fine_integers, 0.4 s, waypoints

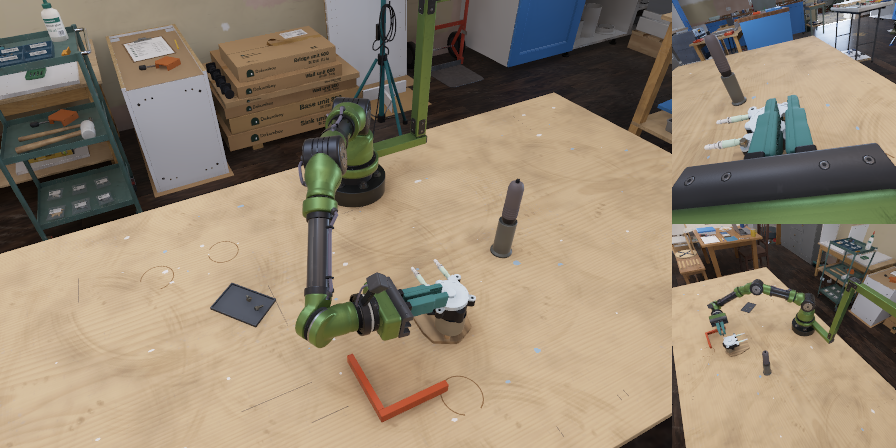R 513 -92 132, 9 99 -11, 100 -10 0, 11. Camera 960 -464 783, -70 30 -65, 42 90 -4
51316,-9225,13204,-13607,-12365,-12236,1075

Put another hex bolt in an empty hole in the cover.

51390,-9061,13045,-13616,-12339,-12263,0
